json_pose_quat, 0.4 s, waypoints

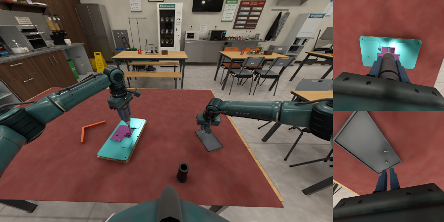R 582 -209 48, 31 -3 -95, 7 100 -1, 10. L 544 218 166, 0 0 -100, -95 31 0, 36. Base. Camera 115 2 531, 79 2 -61, 2 -100 0
{"right": {"position": [0.582, -0.209, 0.048], "rotation": [0.158, 0.034, 0.987, -0.009], "gripper": 0.010}, "left": {"position": [0.544, 0.218, 0.166], "rotation": [0.002, 0.588, -0.809, 0.001], "gripper": 0.036}, "base": [0.000, 0.000, 0.000]}

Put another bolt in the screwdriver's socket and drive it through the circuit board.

{"left": {"position": [0.544, 0.219, 0.161], "rotation": [0.004, 0.588, -0.809, 0.003], "gripper": 0.000}}
